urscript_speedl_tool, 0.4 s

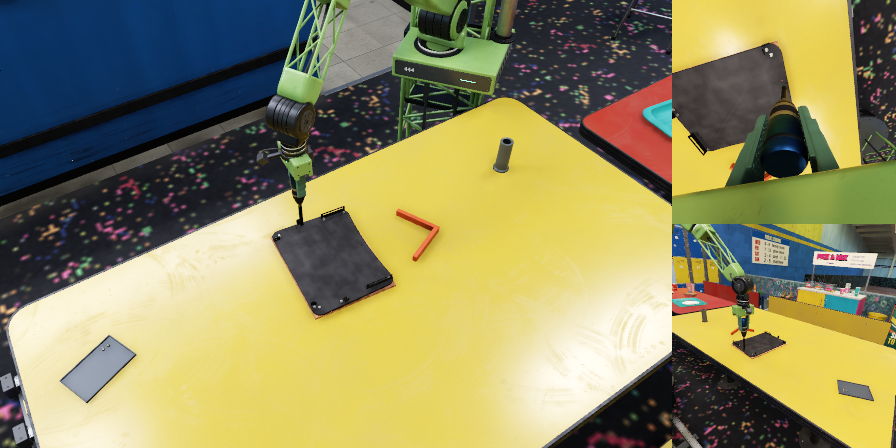R -131 1060 1101, 0 100 0, -44 0 90, 36. Base. Camera 1971, -2 73 68, 100 3 0

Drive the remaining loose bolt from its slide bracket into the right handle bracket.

speedl(in_tool([0.012, 0.000, 0.001, 0.00, -0.04, 0.00]), a=5)
rq_move(192)
set_base([0.000, 0.000, 0.000])
